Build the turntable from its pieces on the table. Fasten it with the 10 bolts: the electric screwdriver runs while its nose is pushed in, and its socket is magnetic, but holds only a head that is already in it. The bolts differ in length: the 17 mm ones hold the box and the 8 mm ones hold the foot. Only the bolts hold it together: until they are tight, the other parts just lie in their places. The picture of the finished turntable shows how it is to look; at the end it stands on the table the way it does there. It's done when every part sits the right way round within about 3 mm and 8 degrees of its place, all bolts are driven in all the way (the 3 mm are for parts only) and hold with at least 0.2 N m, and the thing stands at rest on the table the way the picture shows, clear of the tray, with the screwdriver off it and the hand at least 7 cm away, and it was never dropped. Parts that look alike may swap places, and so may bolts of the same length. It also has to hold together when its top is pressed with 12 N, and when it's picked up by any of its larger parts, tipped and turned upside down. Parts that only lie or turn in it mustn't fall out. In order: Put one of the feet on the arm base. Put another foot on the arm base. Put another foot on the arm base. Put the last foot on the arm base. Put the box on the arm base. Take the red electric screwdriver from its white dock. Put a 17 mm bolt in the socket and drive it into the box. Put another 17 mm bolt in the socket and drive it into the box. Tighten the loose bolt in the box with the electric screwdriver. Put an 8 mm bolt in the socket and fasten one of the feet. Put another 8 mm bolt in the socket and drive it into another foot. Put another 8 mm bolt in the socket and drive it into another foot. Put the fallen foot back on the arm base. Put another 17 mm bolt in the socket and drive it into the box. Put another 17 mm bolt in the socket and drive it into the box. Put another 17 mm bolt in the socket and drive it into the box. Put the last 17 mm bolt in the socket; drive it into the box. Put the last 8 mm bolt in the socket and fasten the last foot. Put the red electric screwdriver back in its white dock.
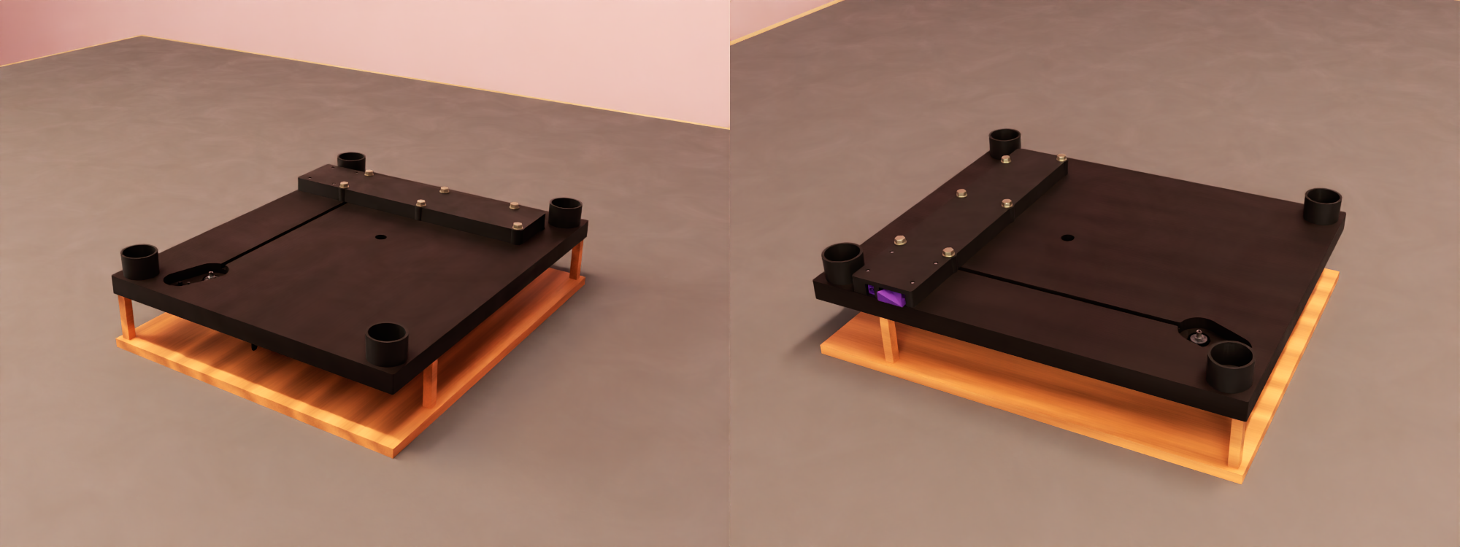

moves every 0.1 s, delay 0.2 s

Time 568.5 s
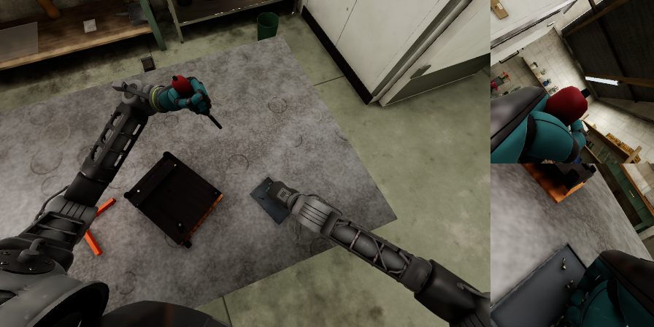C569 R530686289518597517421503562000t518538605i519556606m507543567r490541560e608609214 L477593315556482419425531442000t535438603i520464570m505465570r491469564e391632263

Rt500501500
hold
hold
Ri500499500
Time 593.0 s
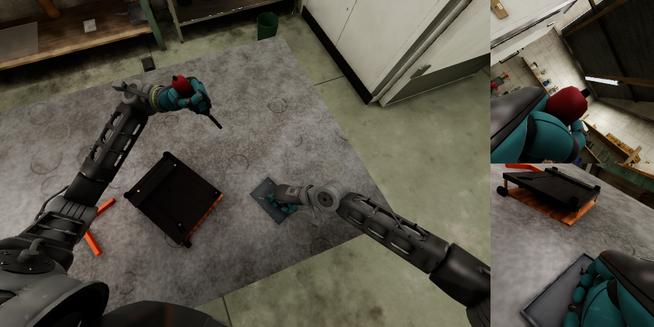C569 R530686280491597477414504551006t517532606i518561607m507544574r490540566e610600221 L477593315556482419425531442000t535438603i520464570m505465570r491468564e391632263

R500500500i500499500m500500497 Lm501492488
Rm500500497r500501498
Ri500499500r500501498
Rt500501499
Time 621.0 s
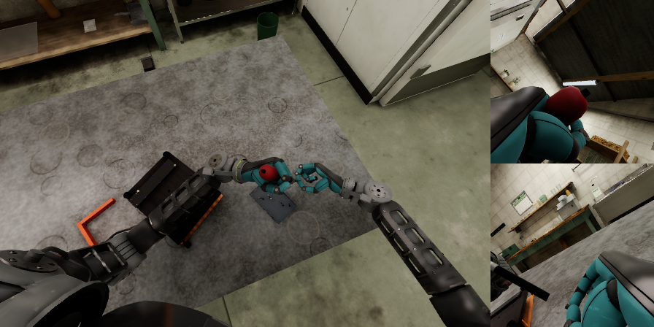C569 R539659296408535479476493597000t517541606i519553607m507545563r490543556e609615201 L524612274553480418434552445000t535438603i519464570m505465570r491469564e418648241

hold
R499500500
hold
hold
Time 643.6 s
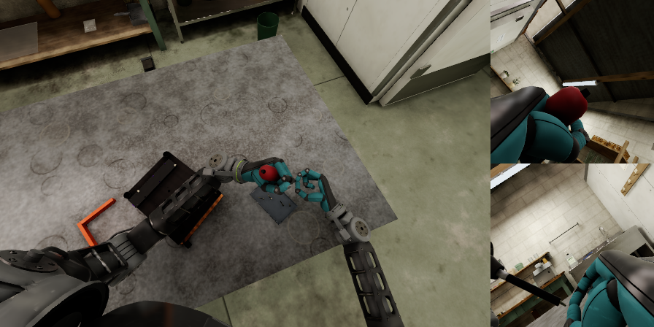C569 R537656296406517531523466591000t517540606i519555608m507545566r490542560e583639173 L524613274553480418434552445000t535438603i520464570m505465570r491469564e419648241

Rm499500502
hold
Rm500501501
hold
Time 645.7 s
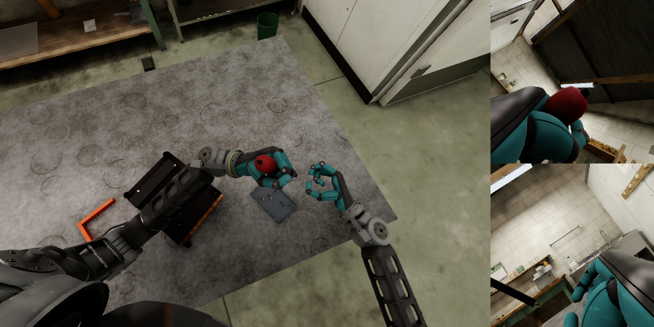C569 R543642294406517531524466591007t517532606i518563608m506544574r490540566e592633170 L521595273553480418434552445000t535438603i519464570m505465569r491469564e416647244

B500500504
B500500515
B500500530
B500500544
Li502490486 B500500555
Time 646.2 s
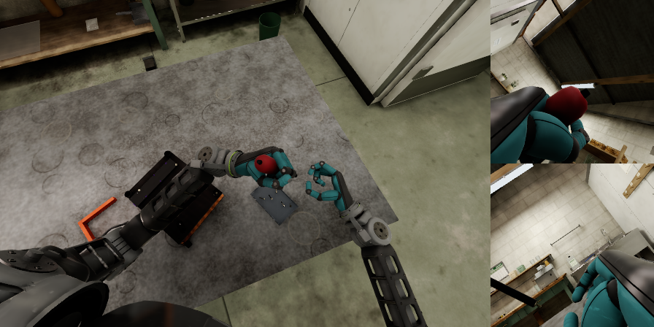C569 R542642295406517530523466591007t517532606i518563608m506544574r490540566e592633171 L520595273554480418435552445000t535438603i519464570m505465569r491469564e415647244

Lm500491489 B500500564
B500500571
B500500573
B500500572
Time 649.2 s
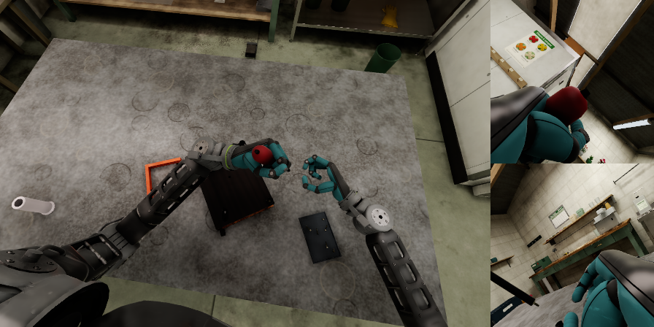C569 R541643300407531520511472595007t517532606i518563608m506544574r490540566e599626178 L520596280555481419431545443000t535438603i520464570m505465569r491469564e414644247

R476513538493490484500 L490515539496498512500
R478510539494491484500 L490515540497498513500
R476508539495491483500e490478561 L489516540497498513500
R472508539495491483500 L488516540496497512500
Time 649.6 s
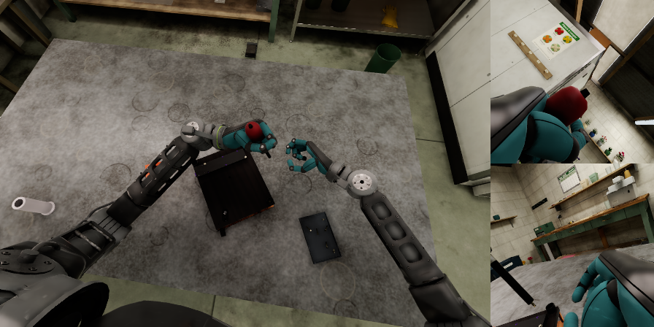C569 R532650315415552502492482598007t517532606i518563608m506544574r490540566e603619202 L516603297560486421426529439000t535438603i519464570m506465569r491469564e408640257

R471507535496495484500 L488516539496497512500
R472507528497501485500 L489516538497498512500
R476508518498507485500 L492518532497498510500i502490486
R482510507499512485500 L495521522498498507500m500491489e498493512
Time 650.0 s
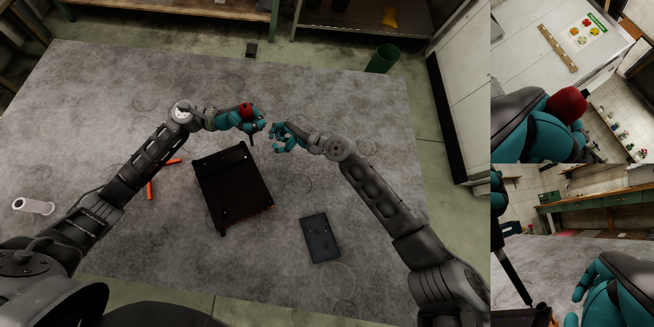C569 R521655330429570490480493598007t517532606i518563608m506544574r490540566e596611227 L511610314564492424425512435000t535438603i519464570m506465569r491469564e404635266

R487510497498513486500 L498521510500499504500
R491507491497514487500 L499517503
R495502493498511490500 L500511500
R499500497500506495500 L500504500500500501500
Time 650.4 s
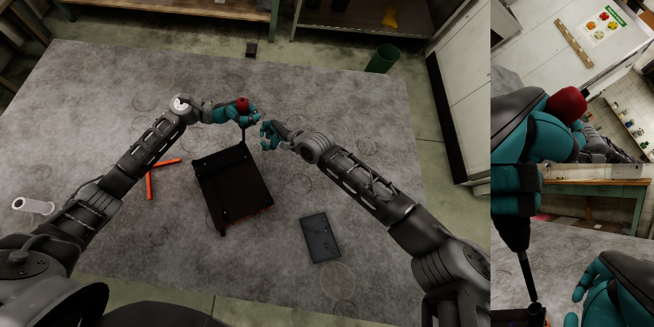C569 R514659332445583498495499600007t517532606i518563608m506544574r490540566e594602237 L509619322566496425425503434000t535438603i520464570m506465570r491468564e404632271

R500500500
hold
hold
hold
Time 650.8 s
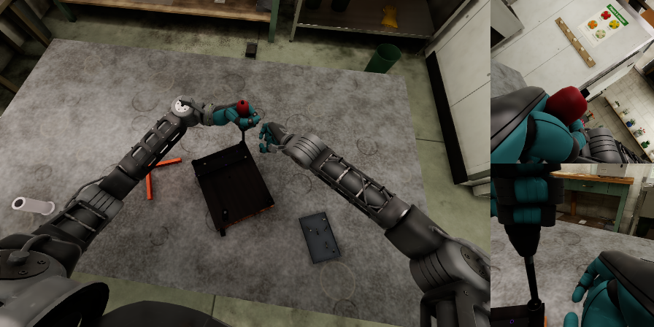C569 R513659331451587501503500600007t517532606i518563608m506544574r490540566e594603236 L509621322566496425425503434000t535438603i520464570m506465570r491468564e404632271

Lm499492489
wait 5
Lm500492489
hold
hold
Lm501492489
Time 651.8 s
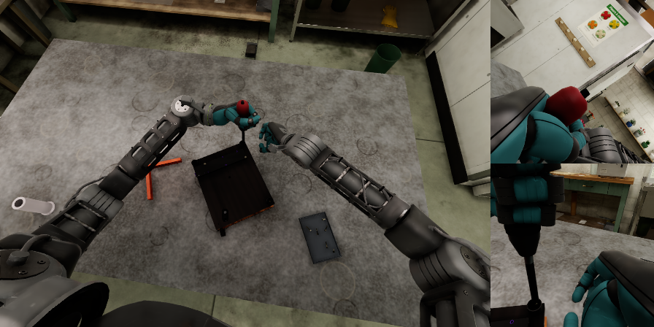C569 R513659331451587501503500600007t517532606i518563608m506544574r490540566e594603236 L509621322566496425425503434000t535438603i520464570m505465570r491468564e404632271

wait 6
Lr499490490
hold
hold
Lm500492489
hold
Lr499490491
hold
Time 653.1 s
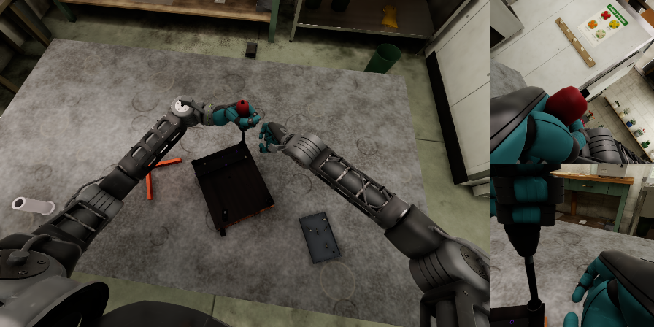C569 R513659331451587501503500600007t517532606i518563608m506544574r490540566e594603236 L509621322566496425425503434000t535438603i520464570m506465569r491469564e404632271

hold
hold
hold
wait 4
Lm499492488
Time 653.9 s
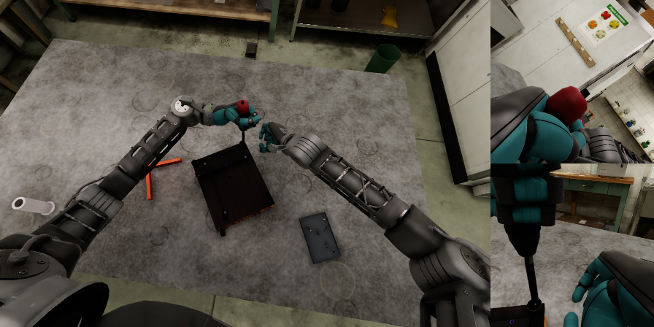C569 R513659331451587501503500600007t517532606i518563608m506544574r490540566e594603236 L509621322566496425425503434000t535438603i520464570m506465569r491469564e404632271

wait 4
Lm500491489
hold
Li501490487
hold
Lm501492489
hold
L499500500
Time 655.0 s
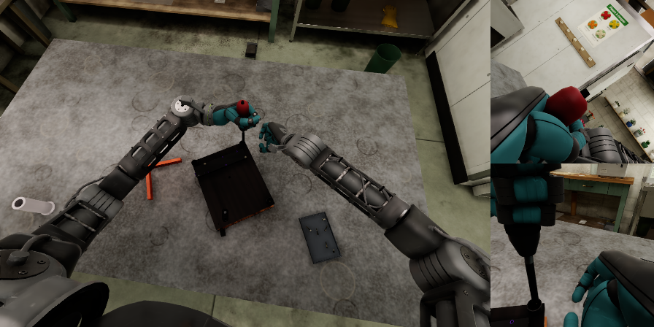C569 R513659331451587501503500600007t517532606i518563608m506544574r490540566e594603236 L509621322566496425425503434000t535438603i519464570m505465569r491469564e404632271

L498501501
L497502502
hold
L499501500
L499502500
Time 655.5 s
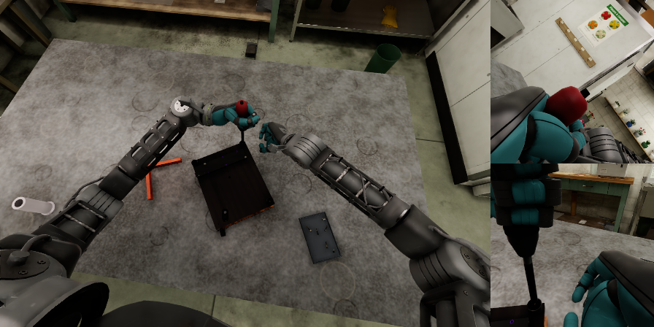C569 R513659331451587501503500600007t517532606i518563608m506544574r490540566e594603237 L508622322566496425425503434000t535438603i519464570m506465569r491469564e404632271

L499503501i502490486
L500503501
L501503500r500489491
L501504499
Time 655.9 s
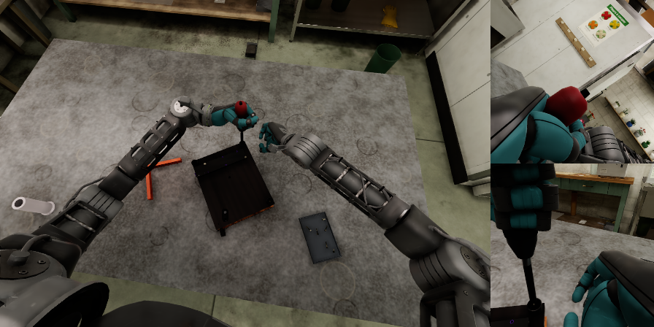C569 R513659331451587501503500600007t517532606i518563608m506544574r490540566e594603237 L508623323566496425425503434000t535438603i520464570m506465569r491469564e404632271

L500504499
Lm500492489
L500501500
hold
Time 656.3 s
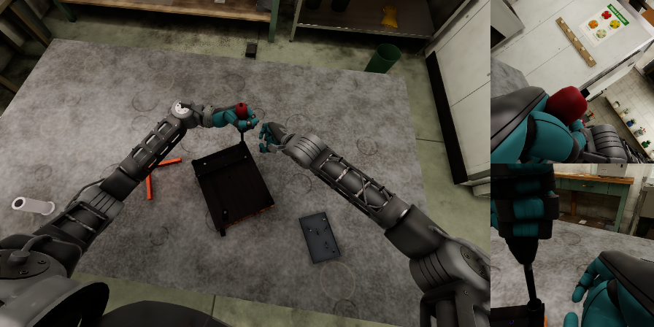C569 R513659331451587501503500600007t517532606i518563608m506544574r490540566e594603236 L508625322566496425425503434000t535438603i520464570m506465570r491468564e405633270

L500501501r499490491
L500501501
L500501500
L500501500
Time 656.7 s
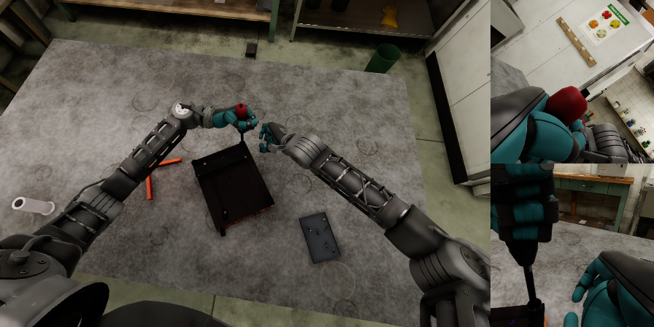C569 R513659331451587501503500600007t517532606i518563608m506544574r490540566e594603236 L508625322566496425425503434000t535438603i520464570m506465570r491468564e405633270

L500501501m499492489
L500501501
L500501500
L500502500
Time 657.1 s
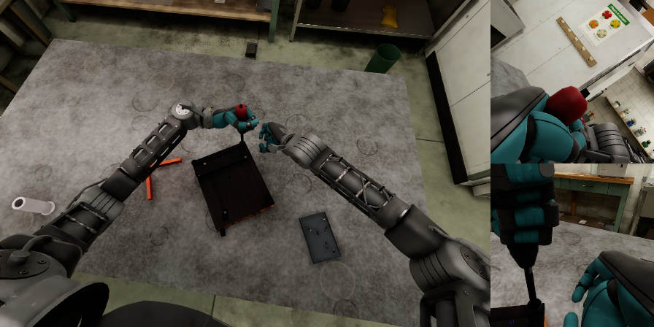C569 R513659331451587501503500600007t517532606i518563608m506544574r490540566e594603236 L508626322566496425425503434000t535438603i520464570m505465570r491468564e405633270

L500499500
hold
Lm500492489
hold
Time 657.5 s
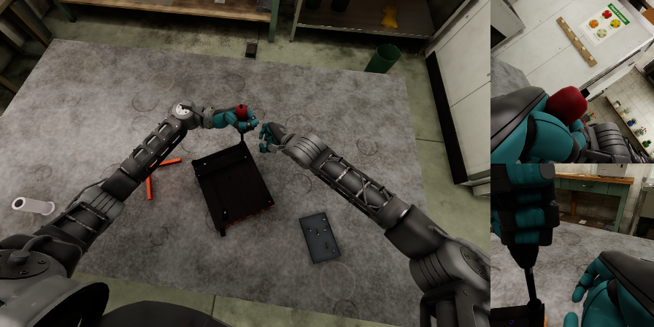C569 R513659331451587501503500600007t517532606i518563608m506544574r490540566e594603236 L508626322566496425425503434000t535438603i520464570m505465570r491468564e405633270

Lr499490491
hold
hold
Lm501492489
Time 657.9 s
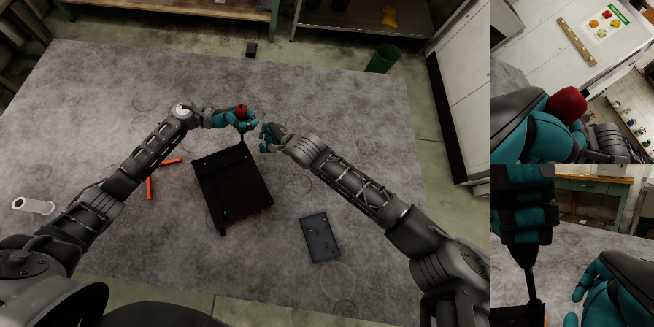C569 R513659331451587501503500600007t517532606i518563608m506544574r490540566e594603236 L508626322566496425425503434000t535438603i520464570m505465570r491468564e405633270

hold
hold
L502499499
L503499499
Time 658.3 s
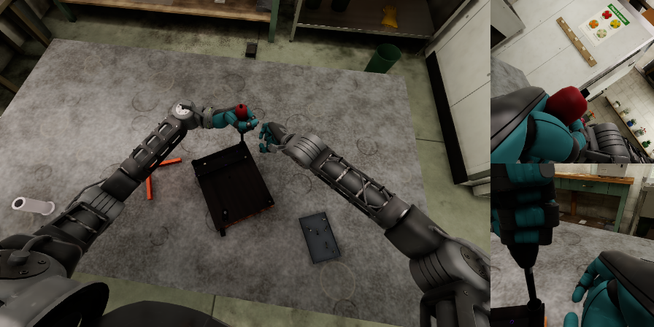C569 R513659331451587501503500600007t517532606i518563608m506544574r490540566e594603236 L508626322566496425425503434000t535438603i520464570m506465570r491468564e405633270

hold
L500500500
L500501500
L500501500
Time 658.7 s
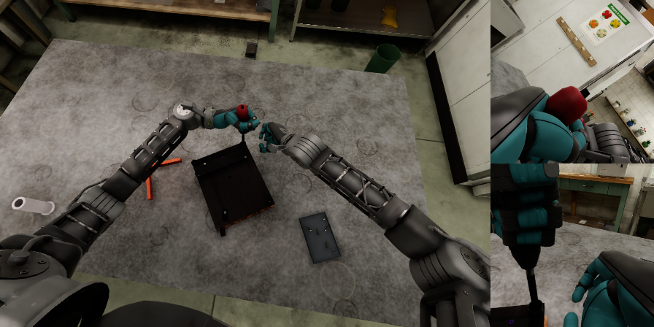C569 R513659331451587501503500600007t517532606i518563608m506544574r490540566e594603237 L509626322566496425425503434000t535438603i520464570m506465570r491468564e405633270

L500501500
L500501500
Lm500492489r499490490
L500500500
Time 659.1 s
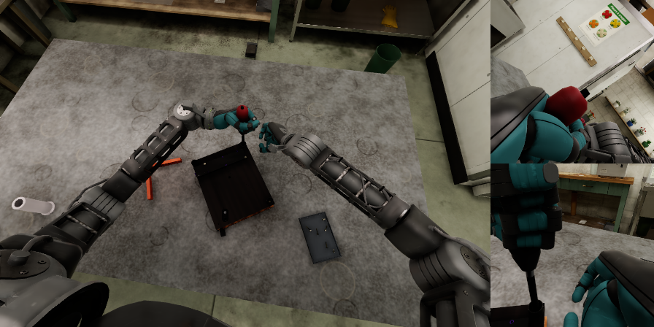C569 R513659331451587501503500600007t517532606i518563608m506544574r490540566e594603236 L509627322566496425425503434000t535438603i520464570m506465570r491468564e405633270

L500501500
hold
L500499500
hold
L499499500
Lr499490491
Lm499491489
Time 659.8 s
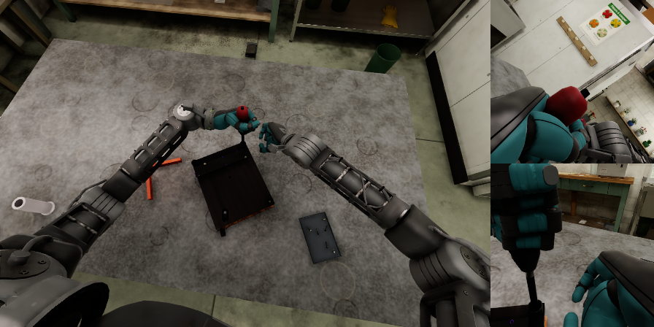C569 R513659331451587501503500600007t517532606i518563608m506544574r490540566e594603236 L509627322566496425425503434000t535438603i520464570m506465569r491469564e405633270

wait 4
Lm500492489
L500500501
L501501501
L502500500m501492489
L501500499
L499501498
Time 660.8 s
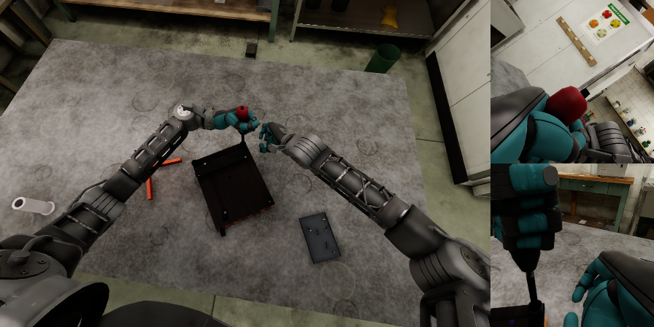C569 R513659331451587501503500600007t517532606i518563608m506544574r490540566e594603236 L509627322566496425425503434000t535438603i520464570m505465570r491469564e405633270

L498501498
L498501499
L498500501
L499500502
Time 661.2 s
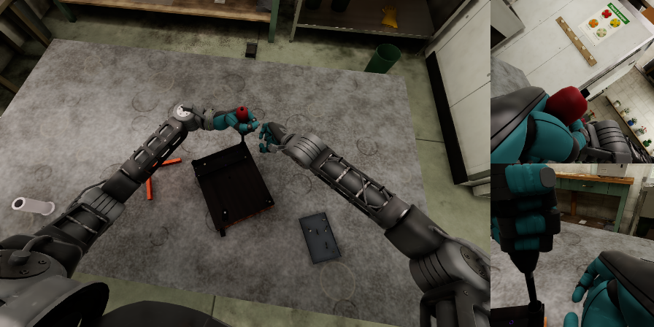C569 R513659331451587501503500600007t517532606i518563608m506544574r490540566e594603236 L508627321566497425425503434000t535438603i520464570m506465570r491468564e405633269

L500500503
L502500502
L502500501
L501500499m500492488
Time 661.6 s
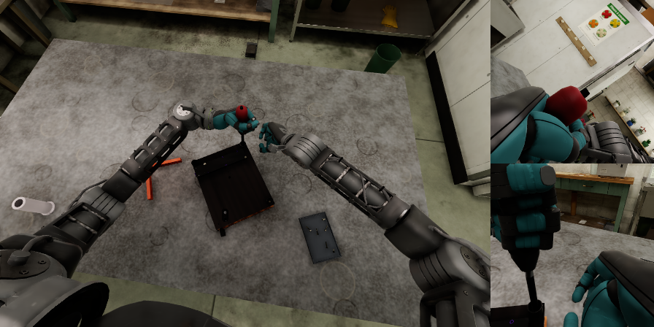C569 R513659331451587501503500600007t517532606i518563608m506544574r490540566e594603236 L508627322566496425425503434000t535438603i520464570m506465570r491468564e405633270

Li501490485
hold
L499500500
hold
Lm499491489
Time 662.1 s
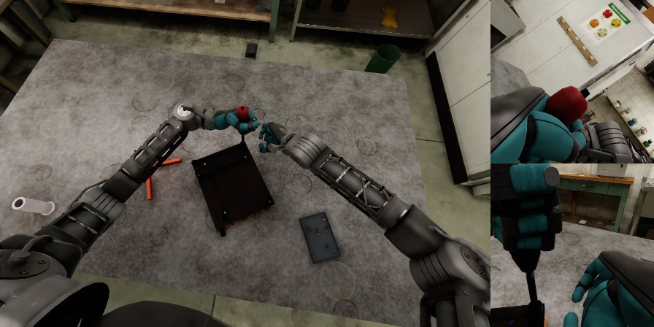C569 R513659331451587501503500600007t517532606i518563608m506544574r490540566e594603236 L509627322566496425425503434000t535438603i520464570m506465569r491469564e405633270

L499501501
L499501501499500499500
L500502501
L500503500
L500504500499500499500m500492489
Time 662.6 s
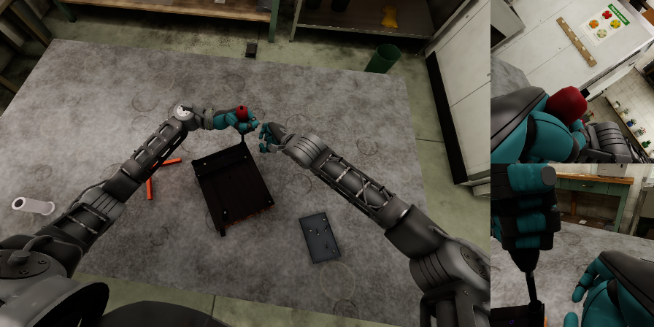C569 R513659331451587501503500600007t517532606i518563608m506544574r490540566e594603236 L508627322566495425425503434000t535438603i519464570m505465569r491469564e405633269

L500504500
hold
L501503499i502490486
hold
